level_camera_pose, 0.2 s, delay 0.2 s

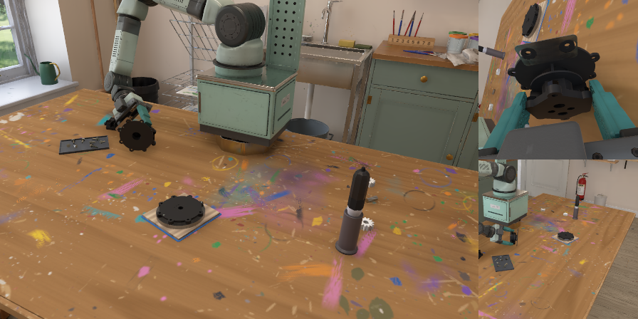R -300 477 1076, 45 42 -79, -71 70 -3, 73. Camera 545, 2 47 88, 100 -3 0
R425619519545542421429570497073

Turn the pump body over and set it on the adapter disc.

R426613511543557430426567509063
